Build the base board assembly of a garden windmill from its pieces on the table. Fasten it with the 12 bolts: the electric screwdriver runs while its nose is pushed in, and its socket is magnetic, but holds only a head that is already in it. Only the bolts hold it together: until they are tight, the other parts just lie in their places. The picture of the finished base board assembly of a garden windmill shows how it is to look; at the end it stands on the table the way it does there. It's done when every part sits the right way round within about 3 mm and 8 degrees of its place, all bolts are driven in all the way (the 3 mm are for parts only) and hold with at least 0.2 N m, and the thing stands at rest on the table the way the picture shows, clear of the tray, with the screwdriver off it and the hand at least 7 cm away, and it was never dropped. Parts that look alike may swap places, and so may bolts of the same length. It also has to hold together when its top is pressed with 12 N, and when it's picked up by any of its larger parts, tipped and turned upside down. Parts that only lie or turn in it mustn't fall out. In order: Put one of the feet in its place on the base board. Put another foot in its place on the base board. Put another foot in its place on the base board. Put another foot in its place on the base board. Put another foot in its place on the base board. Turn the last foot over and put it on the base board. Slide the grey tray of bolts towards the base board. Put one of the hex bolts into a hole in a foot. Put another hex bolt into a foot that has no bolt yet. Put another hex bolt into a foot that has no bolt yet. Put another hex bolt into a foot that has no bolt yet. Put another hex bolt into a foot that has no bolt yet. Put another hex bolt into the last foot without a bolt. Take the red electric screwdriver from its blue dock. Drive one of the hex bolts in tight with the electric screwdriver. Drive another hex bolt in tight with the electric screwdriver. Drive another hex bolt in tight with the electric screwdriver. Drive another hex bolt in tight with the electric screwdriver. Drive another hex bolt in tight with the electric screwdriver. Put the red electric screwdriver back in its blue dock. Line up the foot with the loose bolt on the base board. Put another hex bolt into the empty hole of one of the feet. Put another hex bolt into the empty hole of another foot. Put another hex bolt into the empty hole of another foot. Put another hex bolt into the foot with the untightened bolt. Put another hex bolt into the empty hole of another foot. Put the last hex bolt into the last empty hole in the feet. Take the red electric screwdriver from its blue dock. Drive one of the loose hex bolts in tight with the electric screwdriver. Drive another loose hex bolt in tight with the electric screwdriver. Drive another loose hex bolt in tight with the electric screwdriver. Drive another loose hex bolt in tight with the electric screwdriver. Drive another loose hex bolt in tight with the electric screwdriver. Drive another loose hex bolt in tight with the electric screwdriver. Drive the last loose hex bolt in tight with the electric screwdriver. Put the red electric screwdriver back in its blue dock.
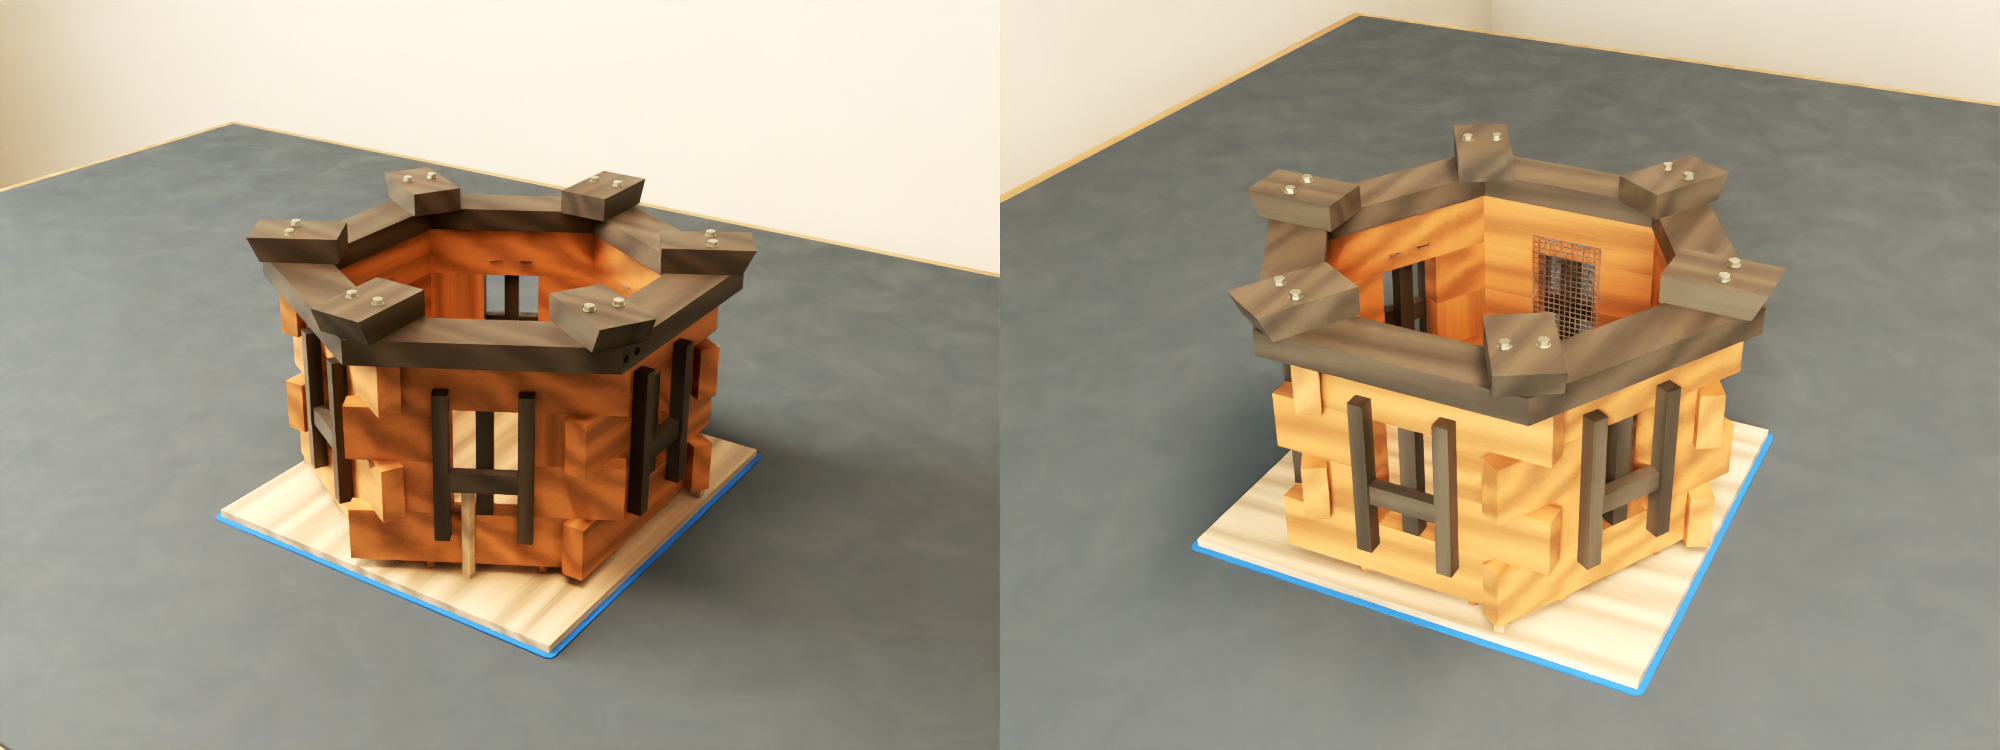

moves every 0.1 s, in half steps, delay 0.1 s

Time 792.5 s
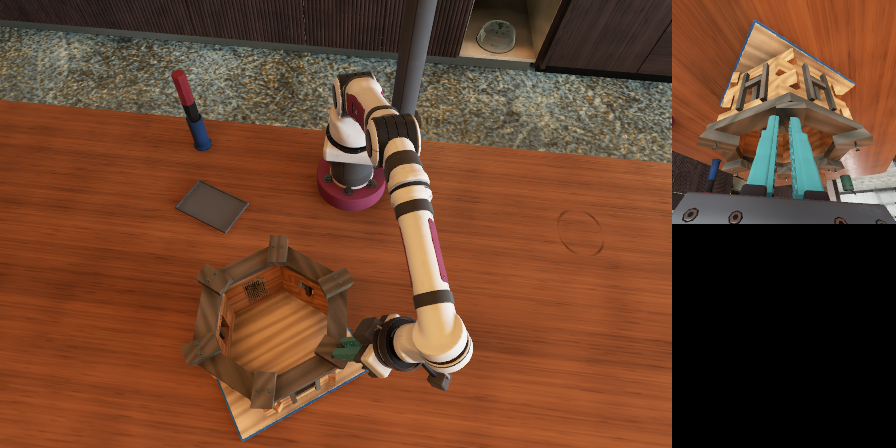C558 R499688307453585522445491417012

hold
hold
hold
hold
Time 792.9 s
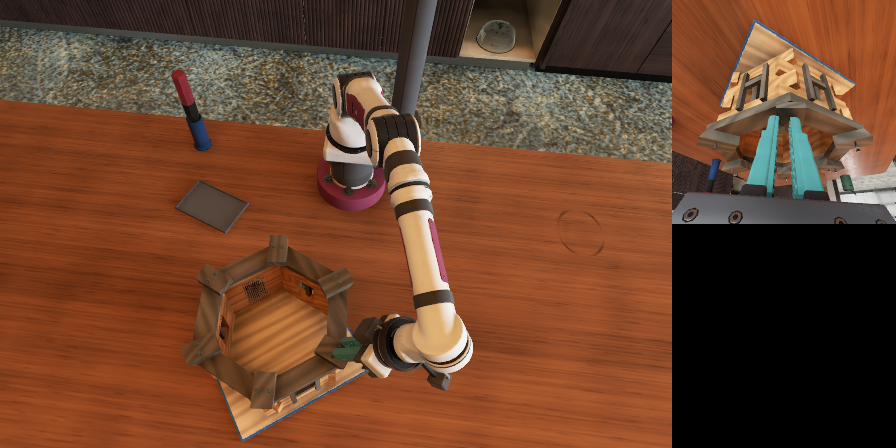C558 R499688307453585522445491417012

hold
hold
hold
hold
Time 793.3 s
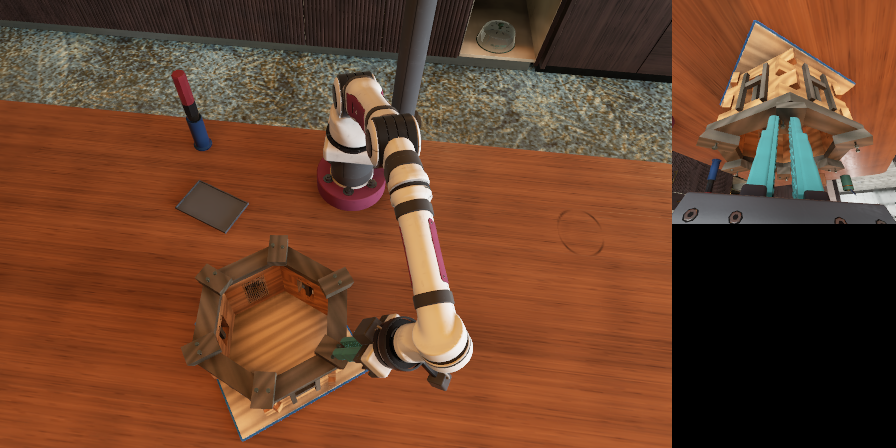C558 R499688307453585522445491417012

hold
hold
hold
hold
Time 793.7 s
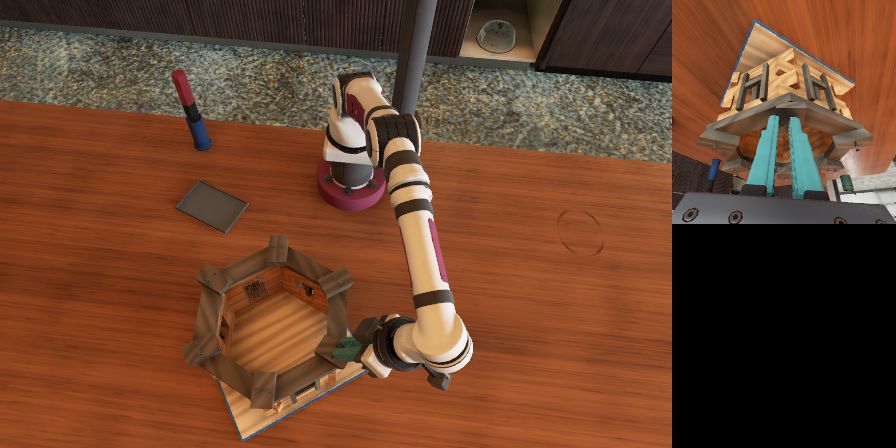C558 R499688307453585522445491417012

hold
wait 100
R500486500500502500500
R497468503499502499500
R481454514492504494500
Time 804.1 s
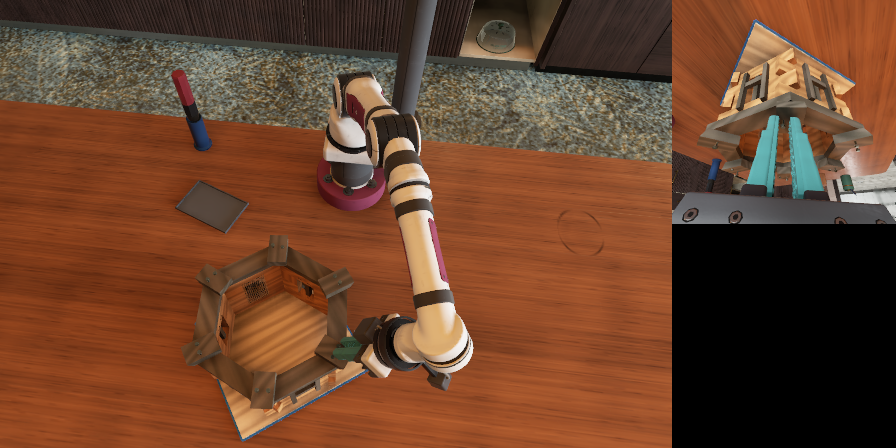C558 R499687307453585522445491417012

R458446532484508491500
R442448549481512488500
R434454558482512486500
R430462565485512486500
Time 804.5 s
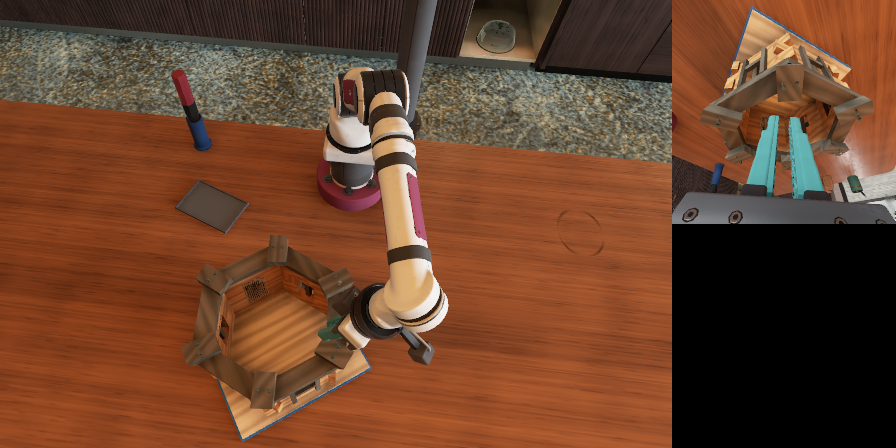C558 R490676315461591515439486422012

R431464570488510487500
R432468574488510487500
R430470575487512485540
R433472575487512485540
